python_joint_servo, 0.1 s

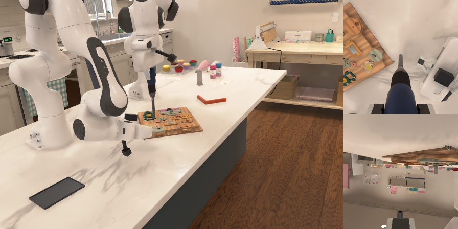R joints -9 21 -2 145 86 73 12, 475 -269 104, 19 93 -31, -98 18 -5, 0. L joints 19 38 46 80 -28 73 77, 490 -197 300, 1 0 -100, 17 -99 0, 34. Camera 1167 -1151 567, -50 80 -35, 86 51 -6
right.servo_j([-0.158, 0.359, -0.036, 2.528, 1.502, 1.271, 0.214])
right.gripper.move(0.000)
left.servo_j([0.329, 0.665, 0.810, 1.404, -0.496, 1.278, 1.344])
left.gripper.move(0.034)

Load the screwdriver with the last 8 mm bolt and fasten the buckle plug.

right.servo_j([-0.148, 0.322, -0.033, 2.545, 1.500, 1.246, 0.166])
right.gripper.move(0.015)
left.servo_j([0.276, 0.617, 0.827, 1.478, -0.475, 1.251, 1.313])
left.gripper.move(0.025)
